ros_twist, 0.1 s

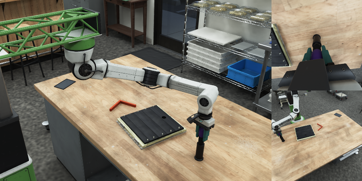R 736 -437 146, 0 0 -100, -1 -100 0, 35. Base. Camera -260 -1133 1077, 55 68 -49, 77 -63 -1

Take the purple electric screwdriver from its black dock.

twist: {linear: {x: 0.001, y: 0.001, z: 0.137}, angular: {x: 0.00, y: 0.00, z: 0.00}}
gripper: {position: 0.000}
cmd_vel: {linear: {x: 0.000, y: 0.000}, angular: {z: 0.00}}
